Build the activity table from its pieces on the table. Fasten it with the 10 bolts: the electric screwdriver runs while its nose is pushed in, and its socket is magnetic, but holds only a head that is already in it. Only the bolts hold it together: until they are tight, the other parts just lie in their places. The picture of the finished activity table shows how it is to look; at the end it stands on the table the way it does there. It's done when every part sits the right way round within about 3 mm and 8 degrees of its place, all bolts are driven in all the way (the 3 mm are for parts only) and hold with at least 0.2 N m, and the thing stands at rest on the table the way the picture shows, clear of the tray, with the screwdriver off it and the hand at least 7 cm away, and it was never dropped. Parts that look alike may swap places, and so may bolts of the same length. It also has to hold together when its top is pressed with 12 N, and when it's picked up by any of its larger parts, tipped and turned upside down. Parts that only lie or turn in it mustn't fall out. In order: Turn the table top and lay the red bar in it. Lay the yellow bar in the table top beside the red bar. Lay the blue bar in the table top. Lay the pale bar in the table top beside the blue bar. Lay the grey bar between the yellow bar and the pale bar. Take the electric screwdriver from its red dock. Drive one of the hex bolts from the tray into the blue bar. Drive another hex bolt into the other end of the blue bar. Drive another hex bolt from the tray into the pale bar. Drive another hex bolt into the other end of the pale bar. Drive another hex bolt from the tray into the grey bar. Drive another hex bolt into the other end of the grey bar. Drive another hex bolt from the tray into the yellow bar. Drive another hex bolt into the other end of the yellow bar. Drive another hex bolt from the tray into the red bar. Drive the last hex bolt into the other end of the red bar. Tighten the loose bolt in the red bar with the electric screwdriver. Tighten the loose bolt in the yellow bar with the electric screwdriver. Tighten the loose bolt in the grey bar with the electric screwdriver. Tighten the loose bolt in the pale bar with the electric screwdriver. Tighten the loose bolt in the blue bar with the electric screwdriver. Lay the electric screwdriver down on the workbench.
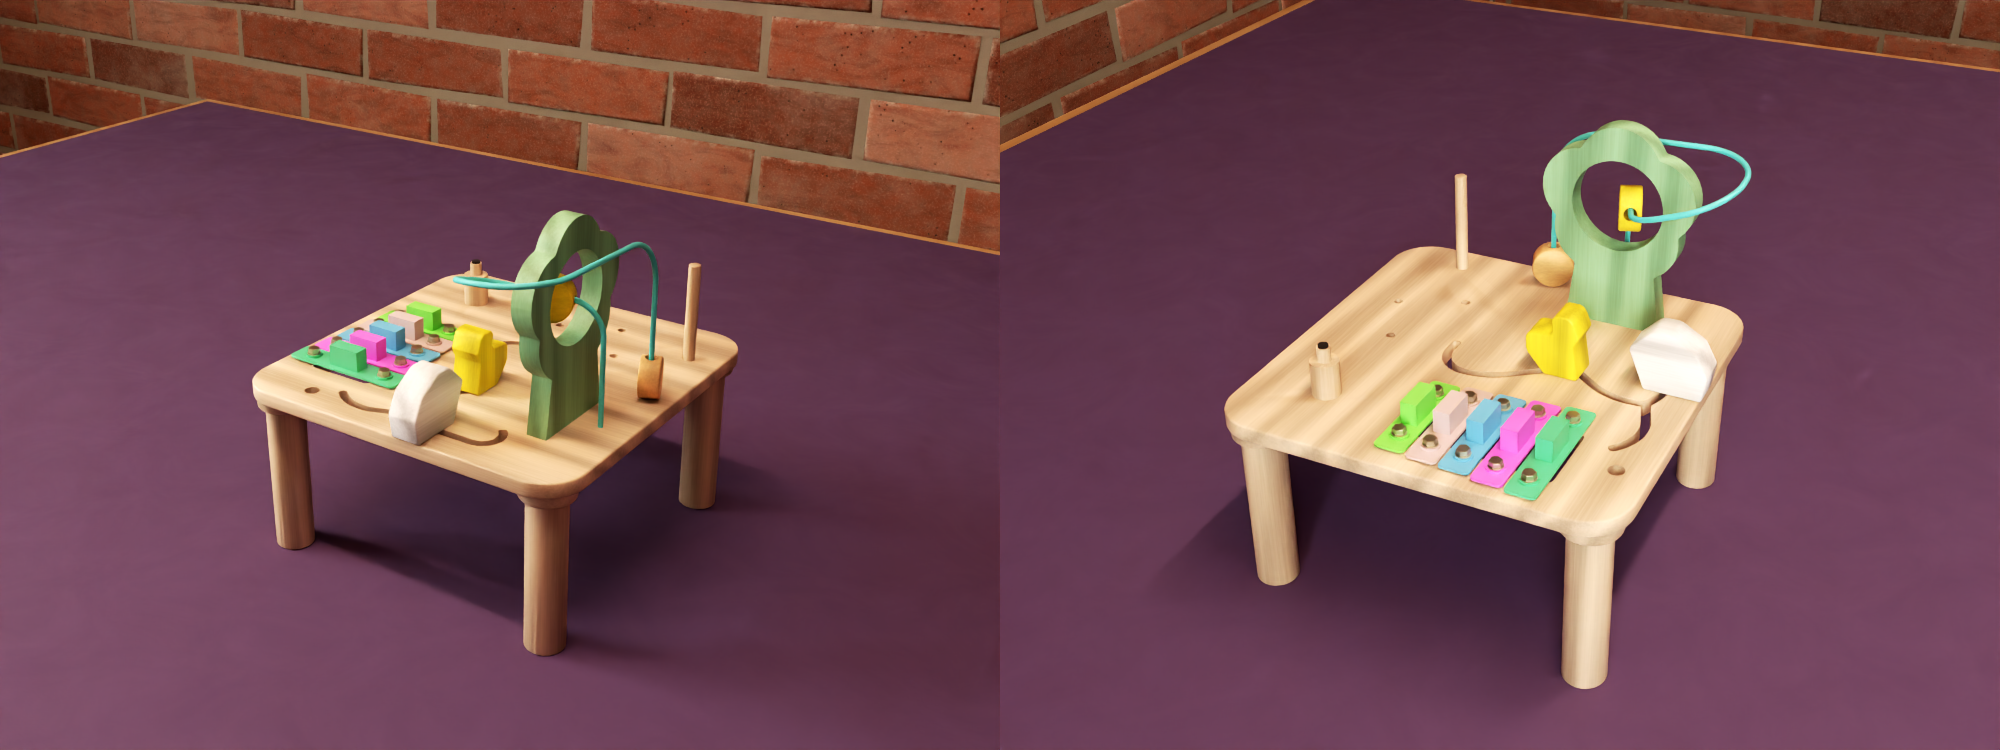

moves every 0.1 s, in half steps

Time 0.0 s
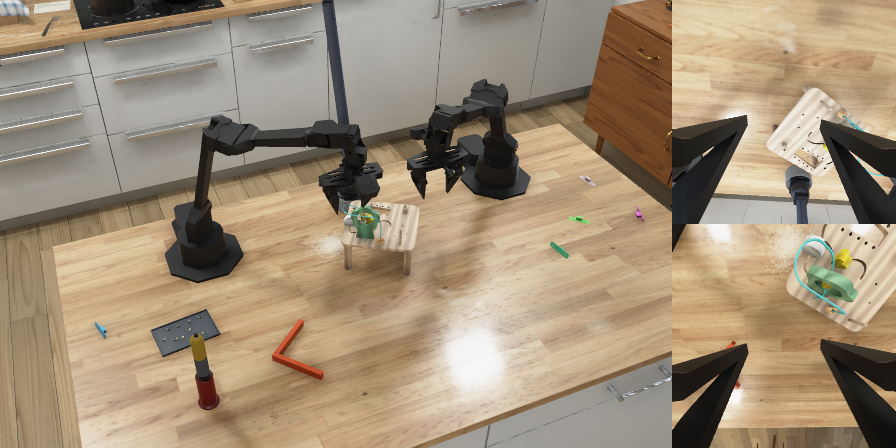C539 R505766593498600501592502538066 L559766610501600502407502463066

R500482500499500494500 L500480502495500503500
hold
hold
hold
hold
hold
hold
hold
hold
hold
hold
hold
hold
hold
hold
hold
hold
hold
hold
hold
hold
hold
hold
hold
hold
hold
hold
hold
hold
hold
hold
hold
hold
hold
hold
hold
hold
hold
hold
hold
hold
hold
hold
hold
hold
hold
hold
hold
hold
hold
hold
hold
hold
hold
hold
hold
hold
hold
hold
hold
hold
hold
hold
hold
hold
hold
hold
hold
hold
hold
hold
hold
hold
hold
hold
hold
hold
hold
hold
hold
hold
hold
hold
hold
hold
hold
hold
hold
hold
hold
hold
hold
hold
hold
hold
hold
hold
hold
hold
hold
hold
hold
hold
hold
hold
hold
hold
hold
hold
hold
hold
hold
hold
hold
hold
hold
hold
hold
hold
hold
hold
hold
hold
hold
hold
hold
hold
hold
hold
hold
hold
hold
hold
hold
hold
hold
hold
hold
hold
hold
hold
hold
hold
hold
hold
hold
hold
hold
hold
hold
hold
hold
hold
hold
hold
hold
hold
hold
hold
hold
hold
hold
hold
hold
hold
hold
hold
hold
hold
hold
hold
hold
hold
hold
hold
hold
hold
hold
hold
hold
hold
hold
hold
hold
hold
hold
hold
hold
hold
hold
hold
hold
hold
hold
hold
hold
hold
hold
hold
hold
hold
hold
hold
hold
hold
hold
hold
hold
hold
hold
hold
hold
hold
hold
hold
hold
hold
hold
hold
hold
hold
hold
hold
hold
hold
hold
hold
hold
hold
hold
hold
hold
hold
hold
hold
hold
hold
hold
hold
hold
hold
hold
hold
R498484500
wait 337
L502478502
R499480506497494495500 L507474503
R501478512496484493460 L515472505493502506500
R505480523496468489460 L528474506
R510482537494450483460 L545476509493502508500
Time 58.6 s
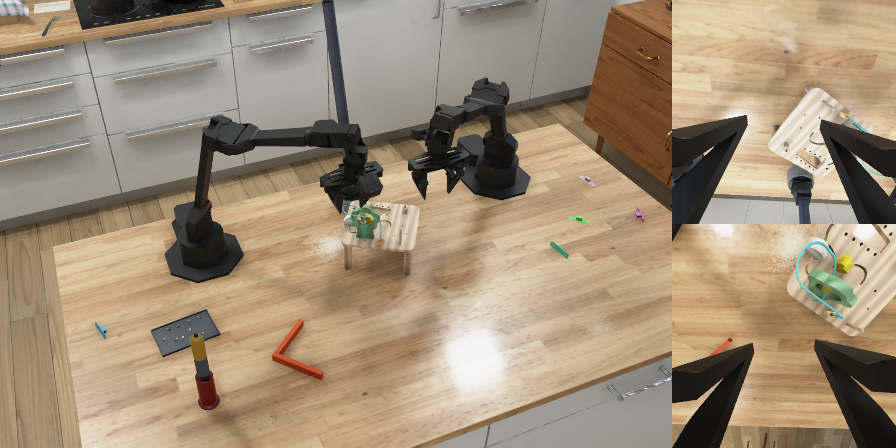C539 R506767594499600500588501547051 L560767610501600502407502464066

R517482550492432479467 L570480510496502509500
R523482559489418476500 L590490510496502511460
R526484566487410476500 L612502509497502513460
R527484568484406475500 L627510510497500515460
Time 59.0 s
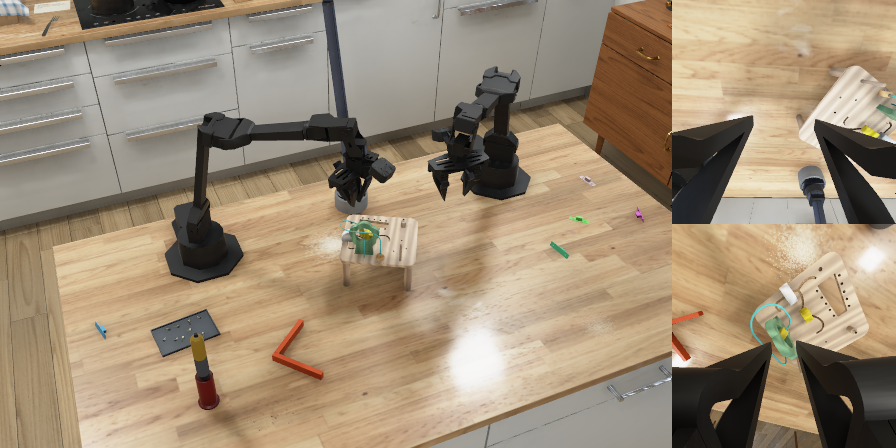C539 R510768603509600497559497581022 L573770611497600504406498466051

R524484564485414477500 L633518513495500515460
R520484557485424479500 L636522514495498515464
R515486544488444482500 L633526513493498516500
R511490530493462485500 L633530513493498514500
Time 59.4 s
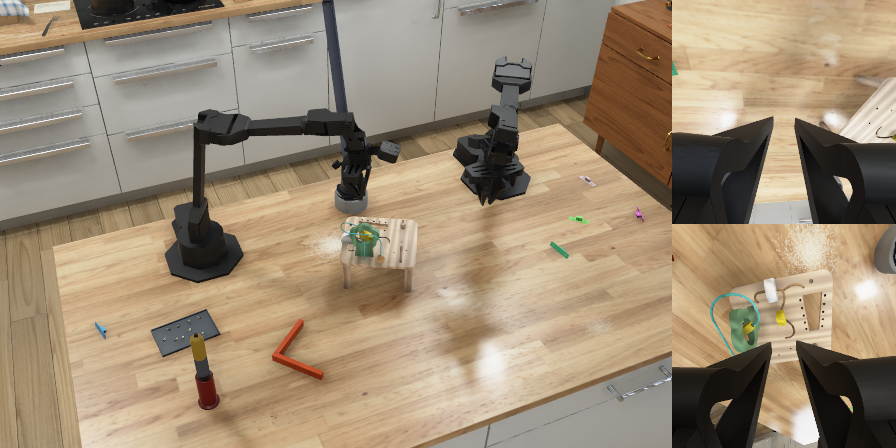C539 R513769611518598497522499598022 L594777613490599505406492467015

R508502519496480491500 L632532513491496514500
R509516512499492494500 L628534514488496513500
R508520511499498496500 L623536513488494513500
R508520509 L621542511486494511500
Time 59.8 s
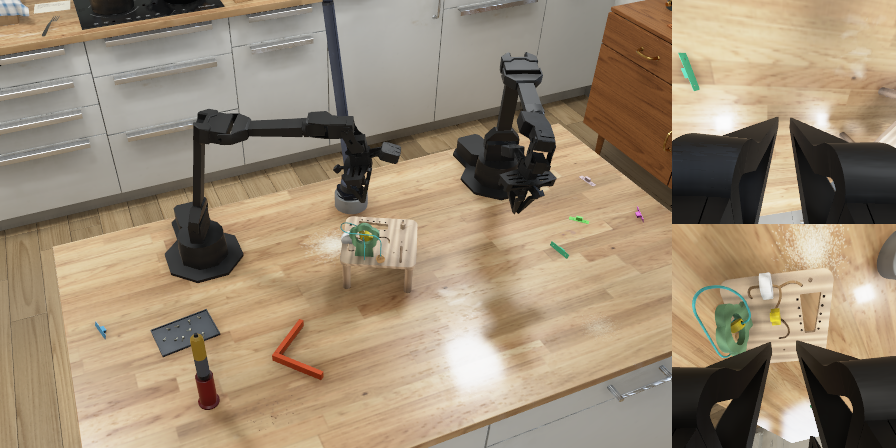C539 R515773613520598497517500599022 L614786615483599502407485466010

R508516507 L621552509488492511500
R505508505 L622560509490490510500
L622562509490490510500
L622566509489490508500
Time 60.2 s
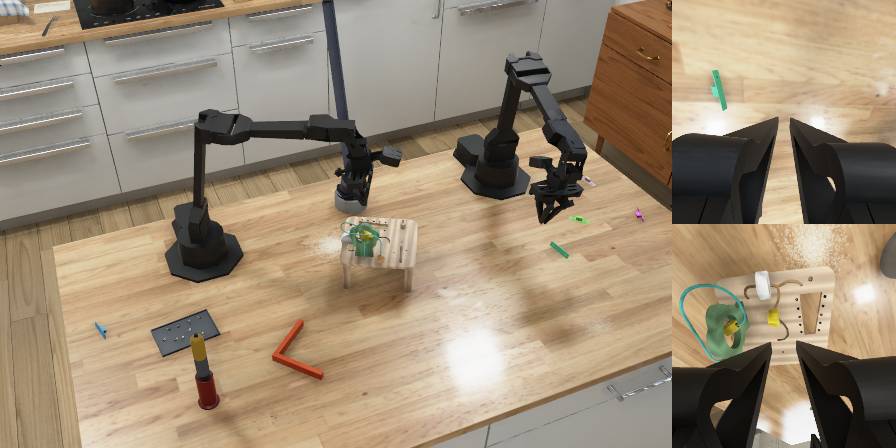C539 R515775613520598497517500599022 L634796616478598497410479463010

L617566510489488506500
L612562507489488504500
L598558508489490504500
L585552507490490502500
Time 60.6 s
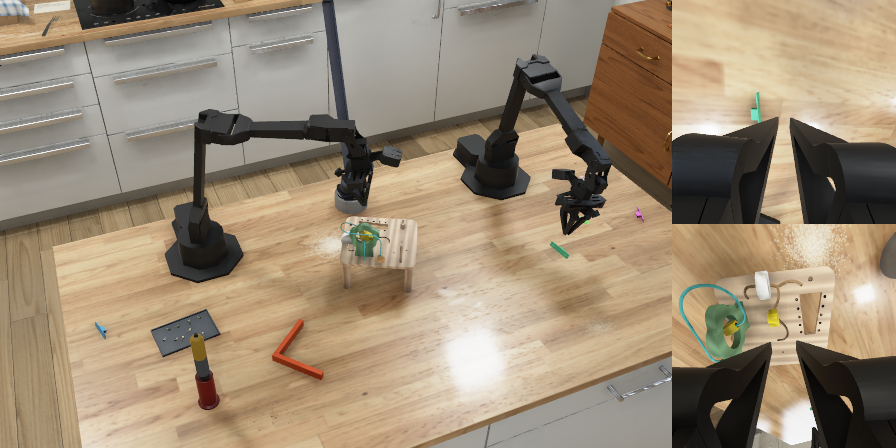C539 R515776613520598497517500599022 L651807618476597491412474460010

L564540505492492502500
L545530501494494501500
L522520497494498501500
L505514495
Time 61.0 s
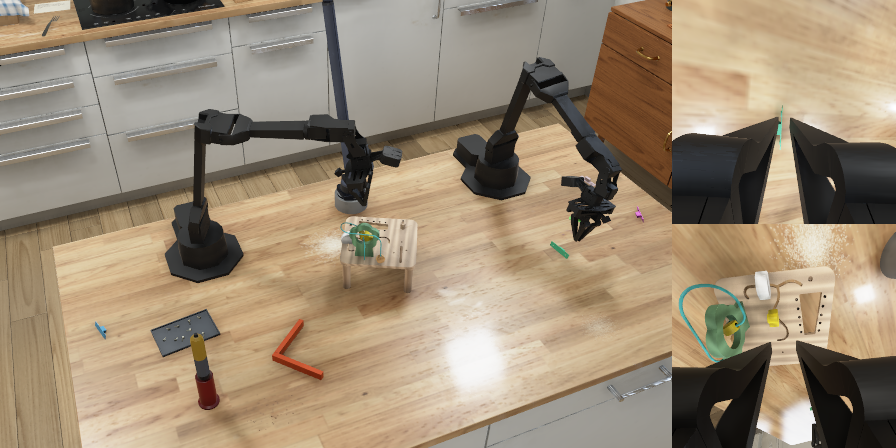C539 R515776613520598497517500599022 L658813619475596488414473458010

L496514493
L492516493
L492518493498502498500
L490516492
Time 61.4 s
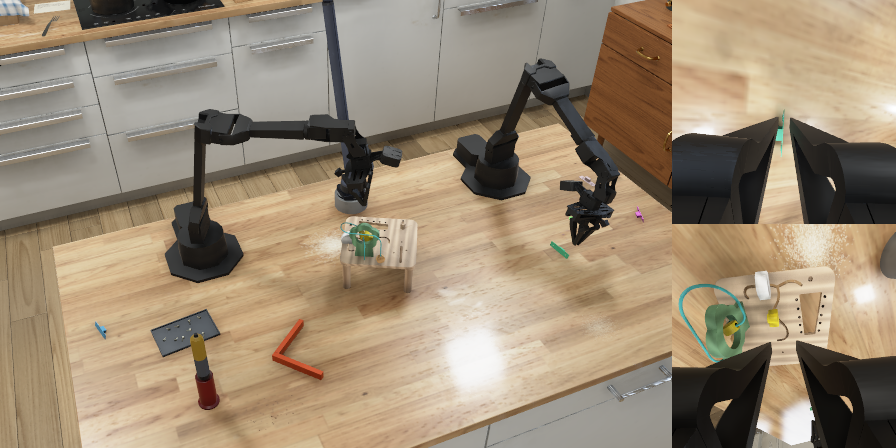C539 R515776613520598497517500599022 L657816618475596488414473457010

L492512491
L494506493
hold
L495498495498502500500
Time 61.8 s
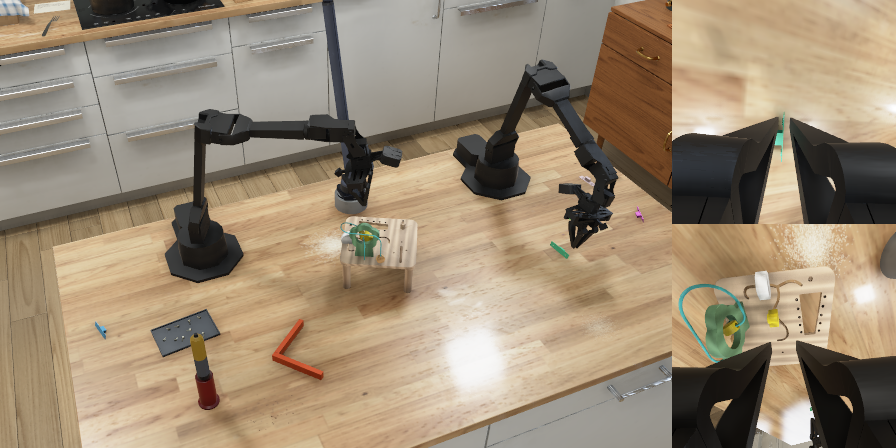C539 R515776613520598497517500599022 L657818618476596488414473458010

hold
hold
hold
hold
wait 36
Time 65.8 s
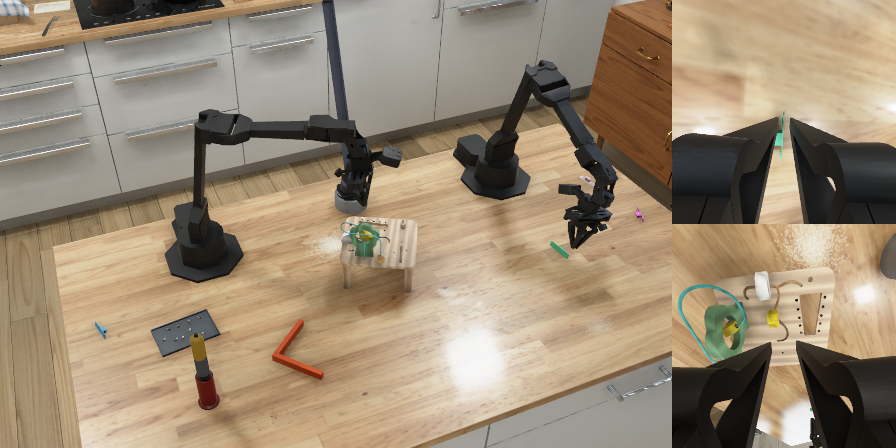C539 R515776613519598497517500599022 L656818618475596488414473458010

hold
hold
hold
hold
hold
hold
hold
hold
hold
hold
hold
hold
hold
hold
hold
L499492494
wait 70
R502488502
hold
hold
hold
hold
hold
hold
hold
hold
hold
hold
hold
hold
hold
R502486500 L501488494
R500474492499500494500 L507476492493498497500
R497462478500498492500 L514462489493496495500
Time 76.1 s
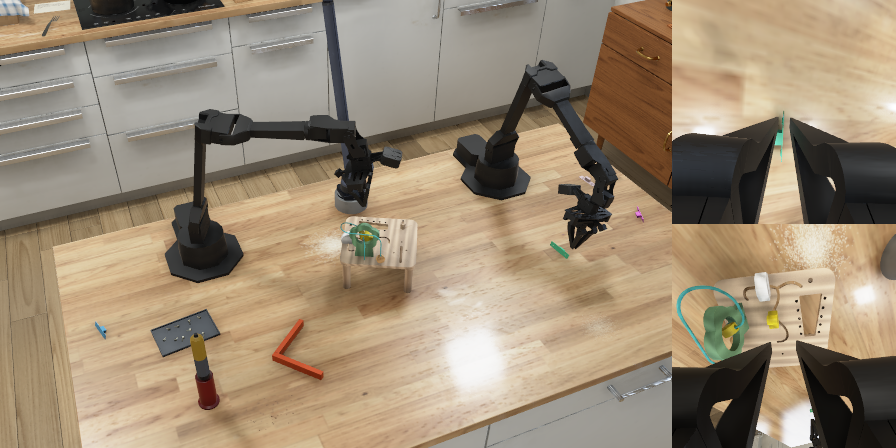C539 R515776613519598497517500599022 L656819618475596489414473458010

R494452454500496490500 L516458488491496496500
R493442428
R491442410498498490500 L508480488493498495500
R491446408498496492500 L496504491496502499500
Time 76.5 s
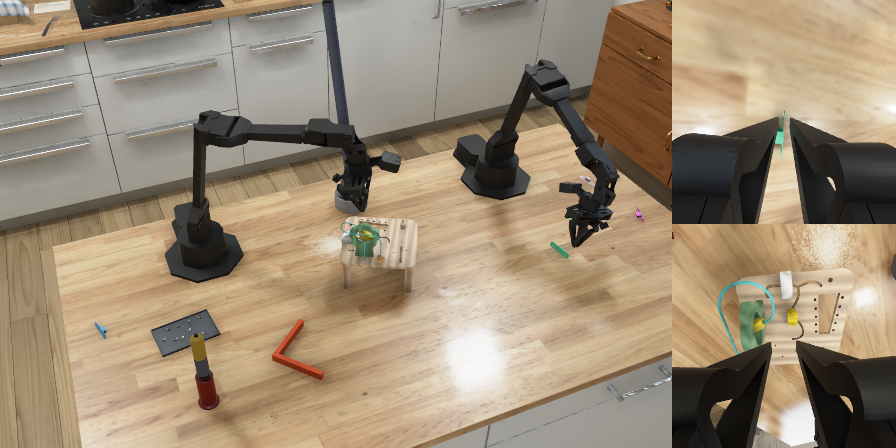C539 R514773603519598497514500599022 L657817618476596488414473457010

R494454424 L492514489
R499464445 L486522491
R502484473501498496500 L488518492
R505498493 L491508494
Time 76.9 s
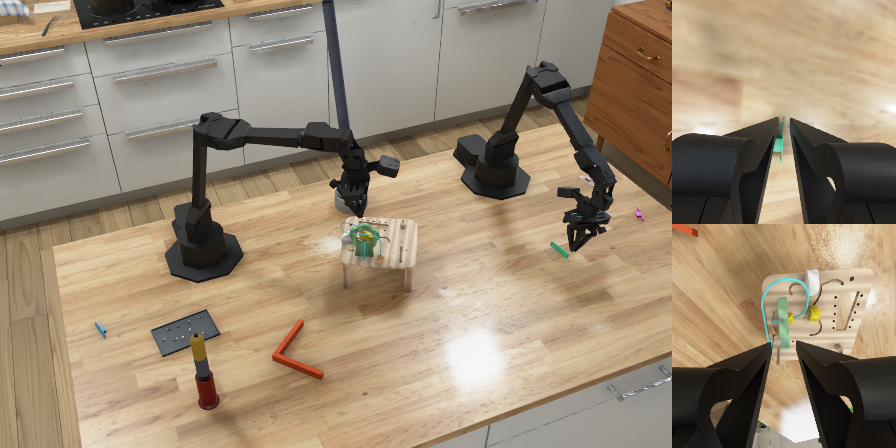C539 R512771595519598498513500599022 L656821617475596488414472458010

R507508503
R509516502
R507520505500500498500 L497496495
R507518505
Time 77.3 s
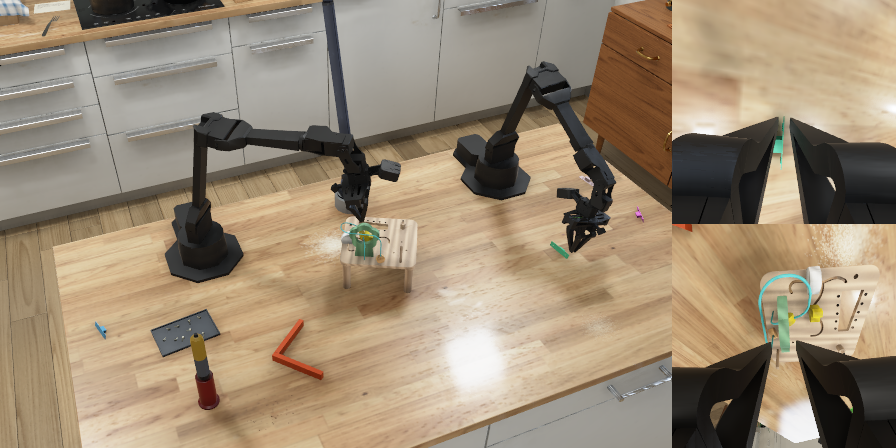C539 R513774595520598498513499599022 L656821617475596488414472458010

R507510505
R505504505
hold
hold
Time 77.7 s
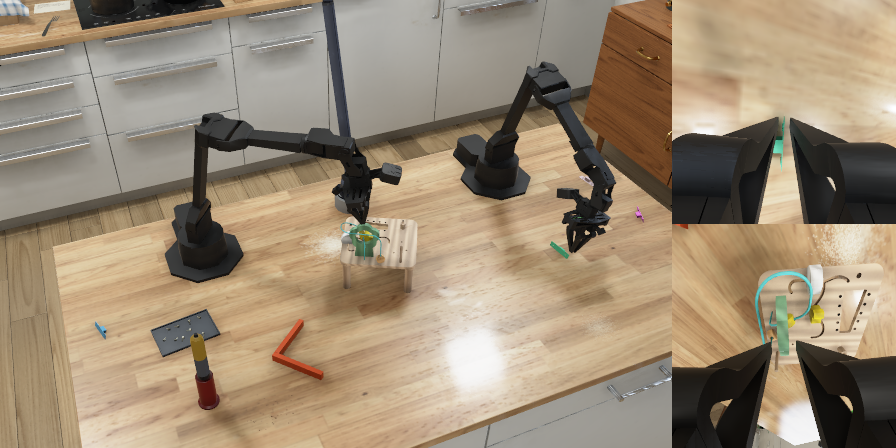C539 R514776595520598498513499599022 L656821617475596488414472458010

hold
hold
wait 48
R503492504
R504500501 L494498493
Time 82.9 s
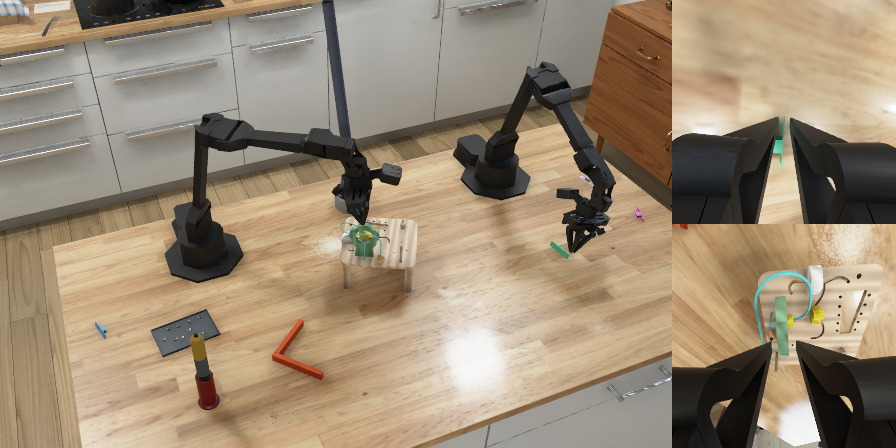C539 R514776595520598498513499599022 L656821618475596488414472458010

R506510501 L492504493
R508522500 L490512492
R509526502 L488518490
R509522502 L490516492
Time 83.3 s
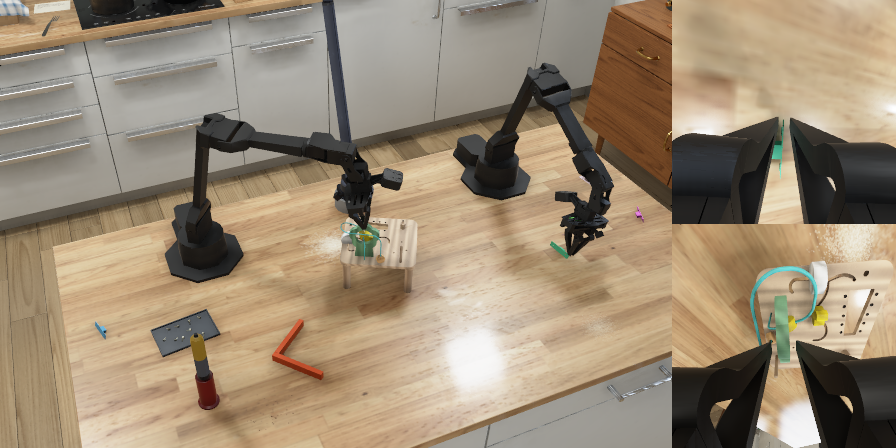C539 R515780595520598498513499599022 L655824617475596487414472458010

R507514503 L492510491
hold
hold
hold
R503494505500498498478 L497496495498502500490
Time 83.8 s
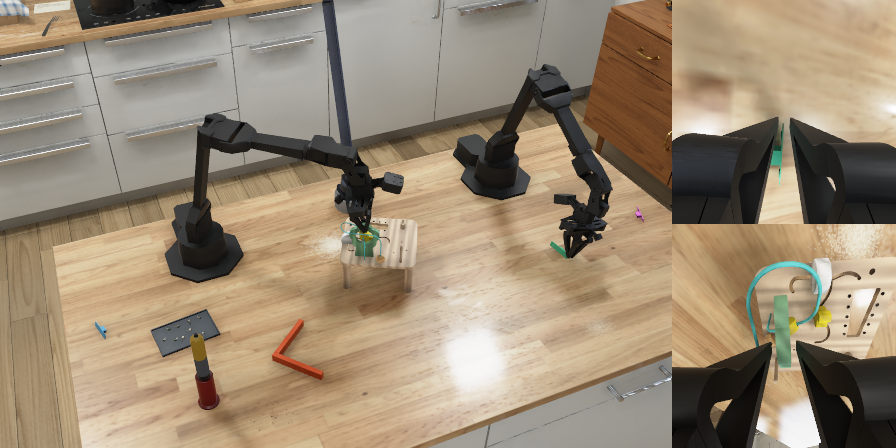C539 R515782595520598498513499599022 L654826617475596487414472458010

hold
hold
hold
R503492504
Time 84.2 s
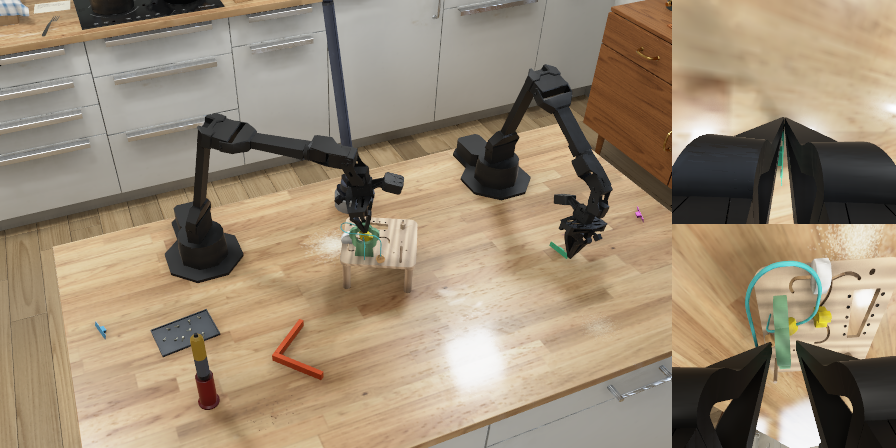C539 R515782595520598498513499599019 L654826617475596488414472458000

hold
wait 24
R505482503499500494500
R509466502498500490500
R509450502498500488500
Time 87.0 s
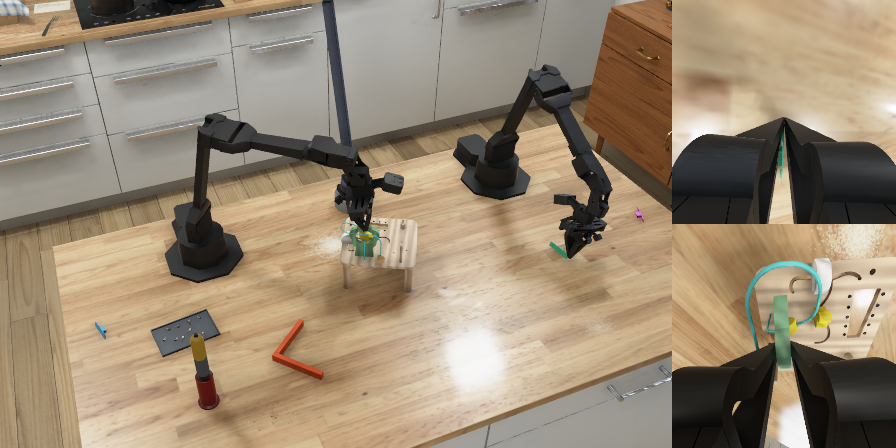C539 R515782595520598498513499599010 L654826617475596488414472458000

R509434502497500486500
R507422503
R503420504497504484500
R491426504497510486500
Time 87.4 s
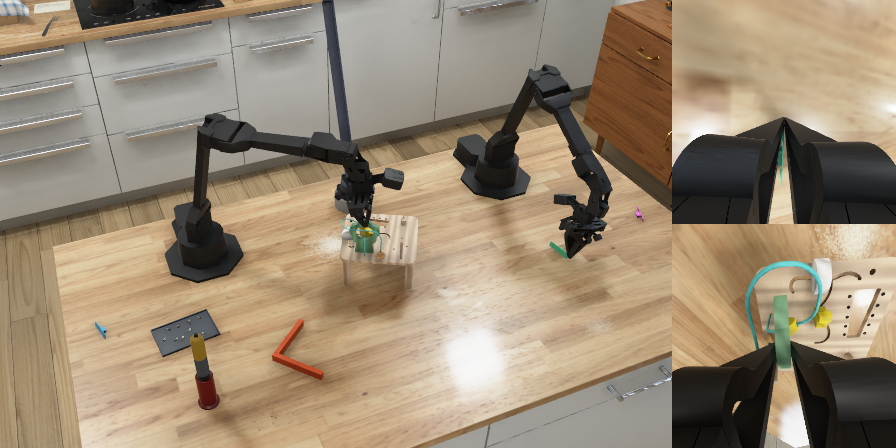C539 R515779595520598498514499599010 L654826617475596488414472458000

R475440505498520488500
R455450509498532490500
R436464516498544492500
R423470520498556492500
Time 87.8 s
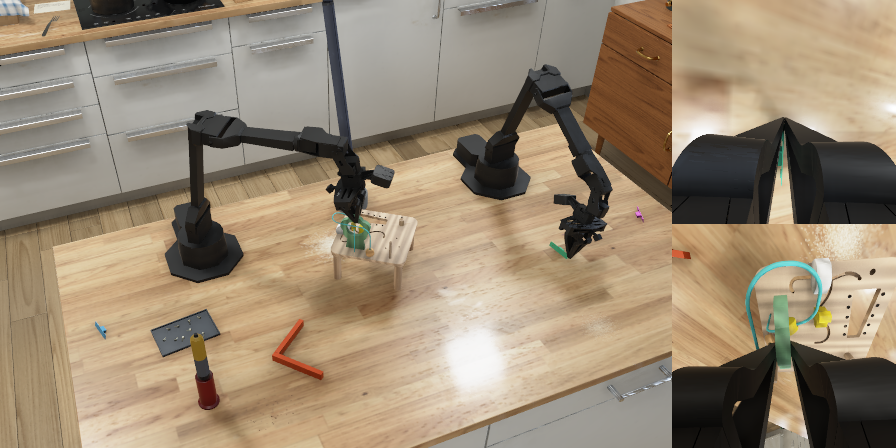C539 R508776596519598494533500595010 L654826617475596488414472458000

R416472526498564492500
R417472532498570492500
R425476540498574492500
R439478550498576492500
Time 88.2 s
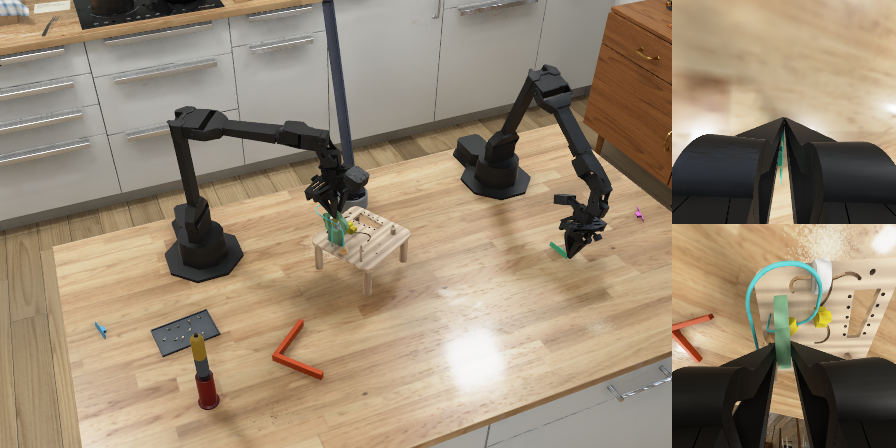C539 R496776600515598487568500573010 L654826617475596488414472458000

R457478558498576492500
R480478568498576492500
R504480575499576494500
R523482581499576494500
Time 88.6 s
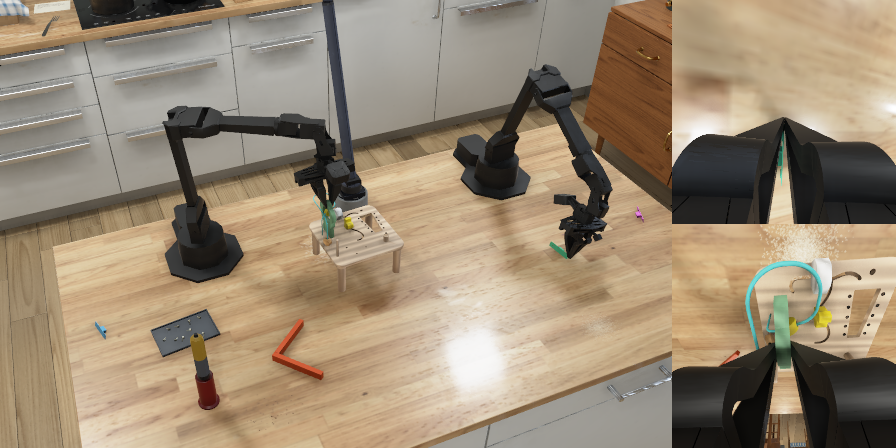C539 R492776611507598482593500536010 L654826617475596488414472458000

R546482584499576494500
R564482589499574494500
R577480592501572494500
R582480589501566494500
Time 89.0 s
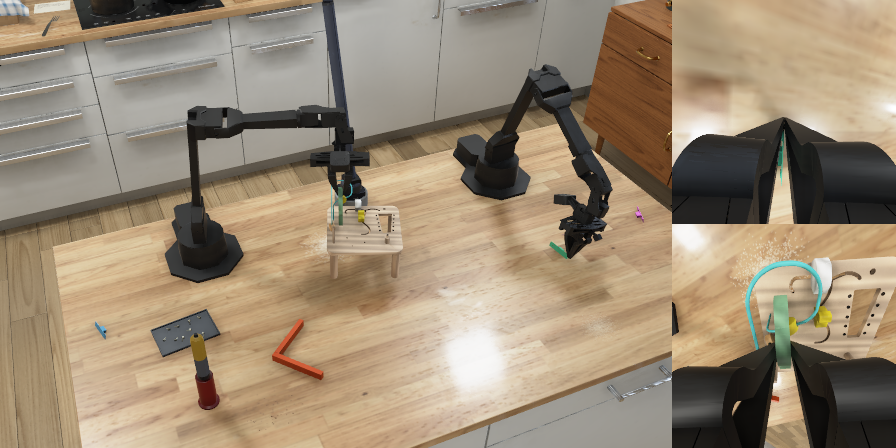C539 R500777624498598480600500494010 L654826617475596488414472458000

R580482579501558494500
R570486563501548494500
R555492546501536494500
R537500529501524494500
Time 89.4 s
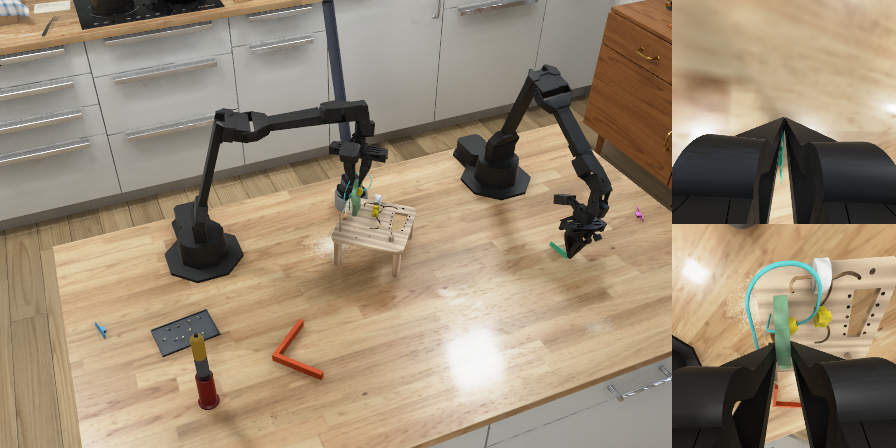C539 R510778634493598481595501468010 L654826617475596488414472458000

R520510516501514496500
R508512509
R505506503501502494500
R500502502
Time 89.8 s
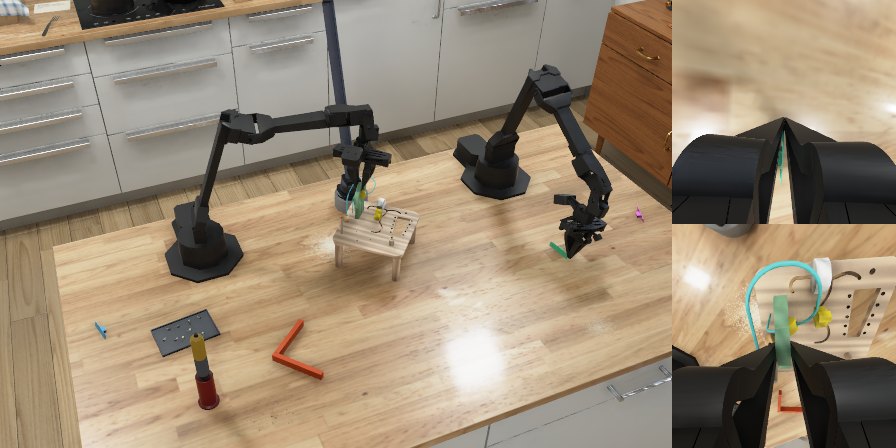C539 R511782635492598481593501464010 L654826617475596488414472458000

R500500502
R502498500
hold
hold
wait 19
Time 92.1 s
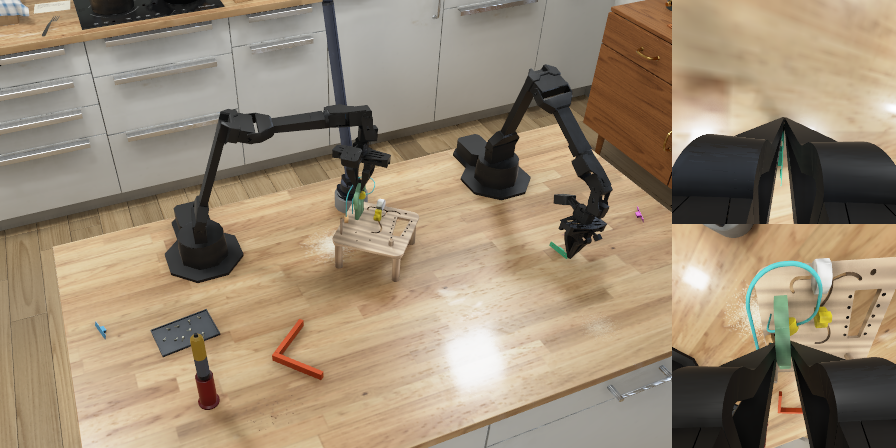C539 R511783636492598481593500464010 L654826617475596488414472458000

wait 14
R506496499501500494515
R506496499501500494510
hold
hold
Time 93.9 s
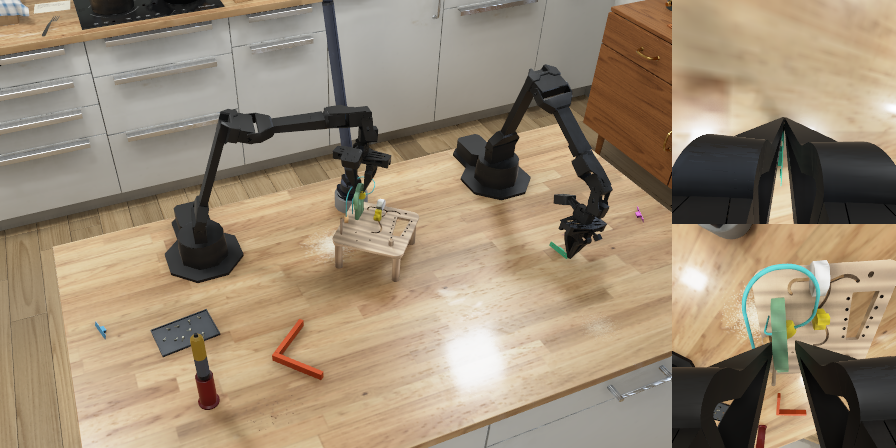C539 R512784636494598481594499465020 L654826617475596488414472458000

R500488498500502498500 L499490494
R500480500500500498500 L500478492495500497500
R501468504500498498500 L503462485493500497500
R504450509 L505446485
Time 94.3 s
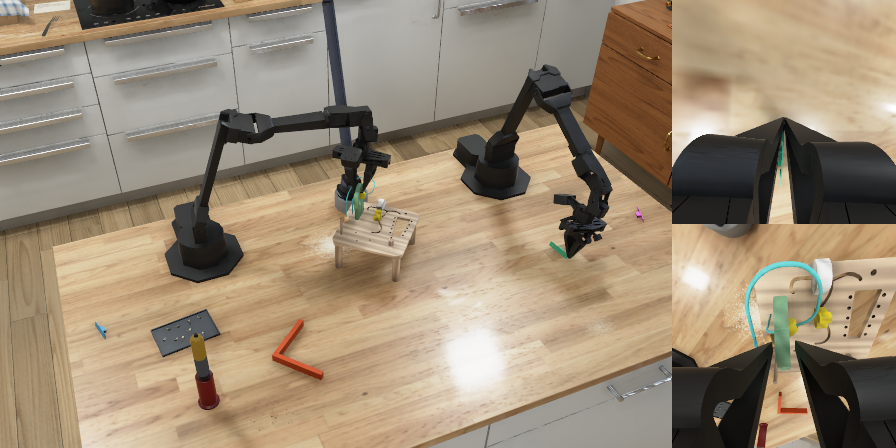C539 R511783636492598481594500465020 L654826617475596488414472457000

R507436513 L503432485
R507434515501496496500 L496430491494496499500
R508440517503494495500 L482438500499490504500
R519456514507484494500 L461448508506480511500
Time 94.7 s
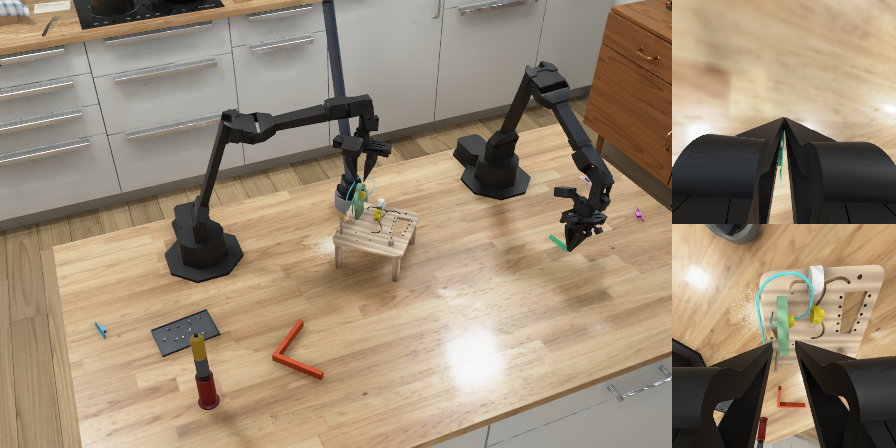C539 R512775637493598481594501466020 L653820618473596489416471454000

R532472514511472492505 L438452515514472518500
R551486520516452488500 L412454527524462526500
R569494526519436486500 L393452535533456530500
R585498533521420481500 L378452544542450532500
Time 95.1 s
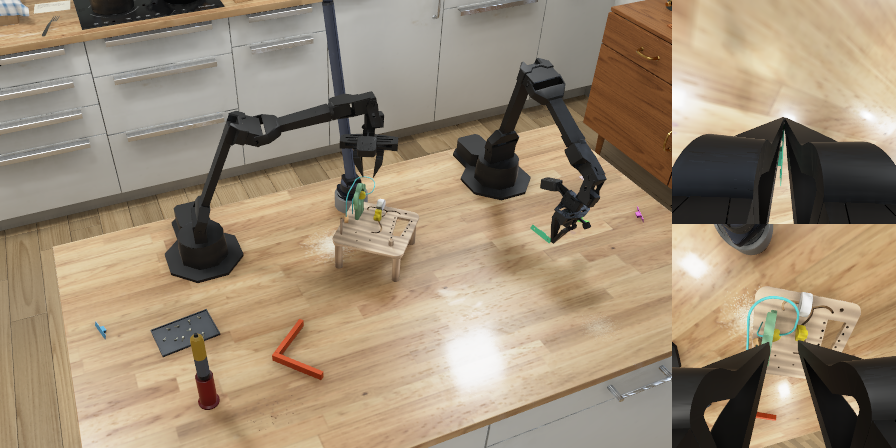C539 R519775641499599488600500494025 L640815623461592497434470432000

R592500538522412479500 L371452548550448532500
R595502541519410474500 L366452553557448529500
R593500542517414472500 L364452553563450526500
R583500536514426470500 L364452555566454521500
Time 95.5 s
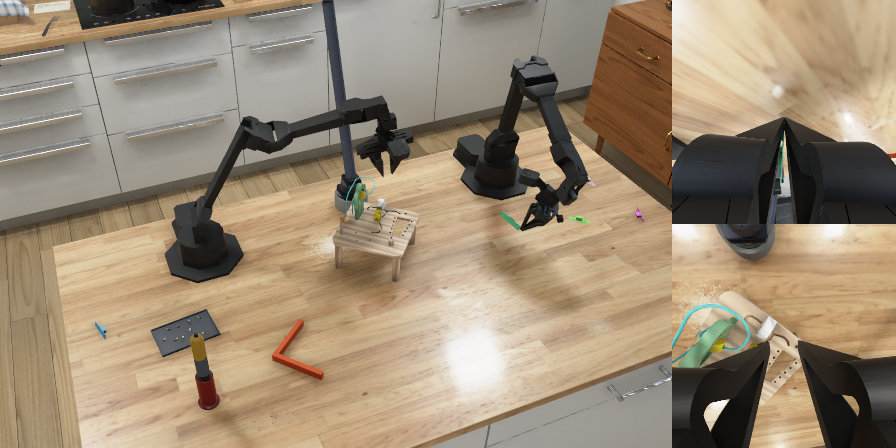C539 R533779648512599501590488543025 L620811631446583513462490408000

R570500530511440475500 L365452557569458518500
R550504526508458480500 L367456559576460511500
R534510524505474487500 L367462559581464507500
R520508518502486491500 L368462552582468501500
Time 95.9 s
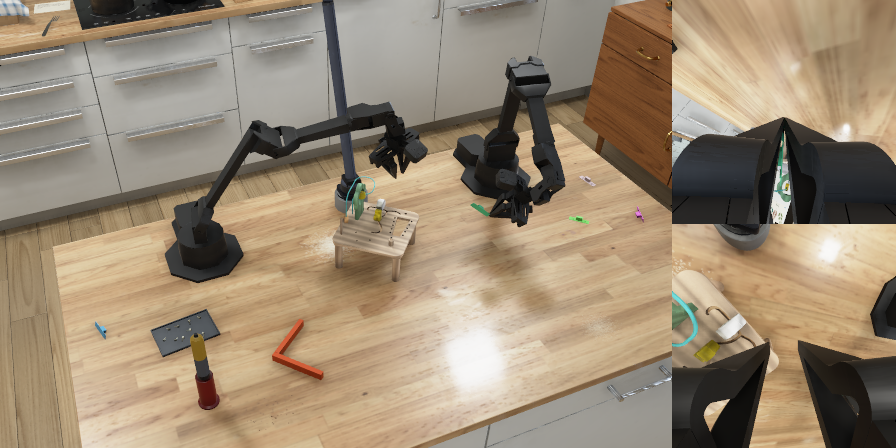C539 R540783652518598509577480561025 L599805640436569533485531406000

R513504514 L367462548583472497500
R508500511501496496500 L367462548584476492500
L366460551585480488500
R504490507 L366460551584484482500
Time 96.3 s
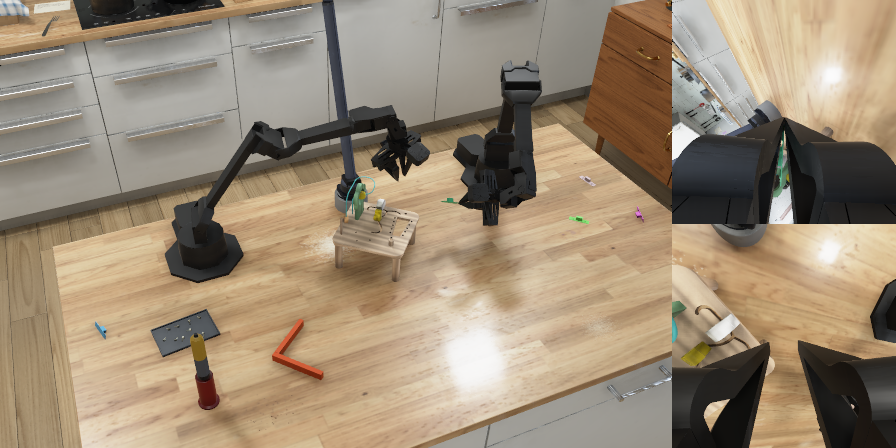C539 R541785652518598509576480562025 L579801649433552553501572431000

L368460550583488478500
L371460548581494475500
L379460546576498472500
L396462538564502474500
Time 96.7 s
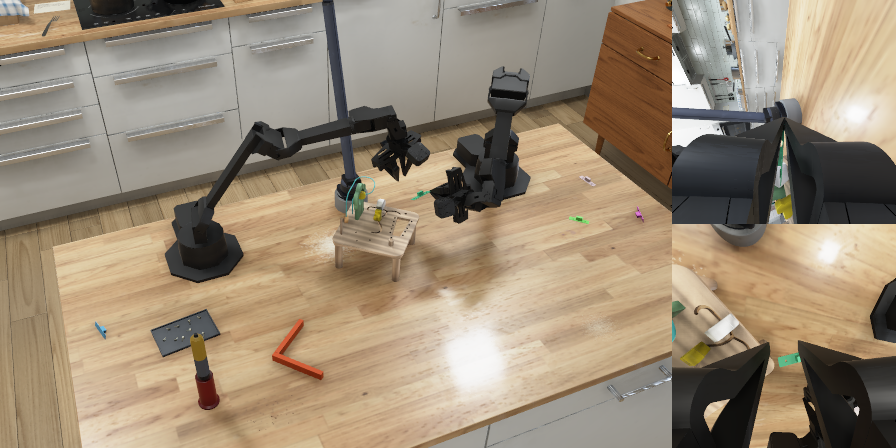C539 R541785652518598509576480562025 L560797657437534570518594471000

L414466530553504479500
L439470519536502486500
L459470509523502491500
L476464501
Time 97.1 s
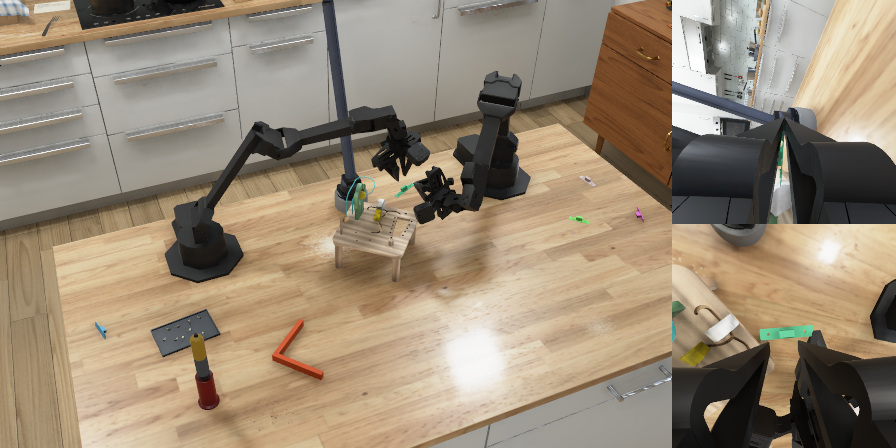C539 R541785652518598509576480562025 L551793661441524577528596491000

L485456497500500502500
L489456496
L491456496493500506500
L491460498
